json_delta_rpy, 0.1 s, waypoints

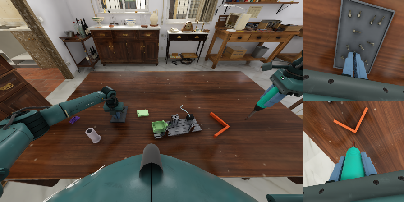R 421 -501 267, -1 0 -100, 94 -35 -1, 37. L 522 229 15, 1 1 -100, 0 -100 -1, 5. Base. Head 0 45. Camera 111 0 576, 71 0 -71, 0 -100 0

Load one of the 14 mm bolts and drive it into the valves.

{"right": {"position": {"x": 0.5, "y": 0.9, "z": 1.4}, "rotation": {"roll": 0.1, "pitch": -0.2, "yaw": 0.0}, "grip": 0.00}, "left": {"position": {"x": -0.2, "y": 0.5, "z": -0.8}, "rotation": {"roll": 0.1, "pitch": 0.0, "yaw": 0.0}, "grip": 0.00}, "base": {"forward": 0.0, "left": -0.3, "turn_left": 0.0}, "head": {"pan": 0.2, "tilt": -0.2}}
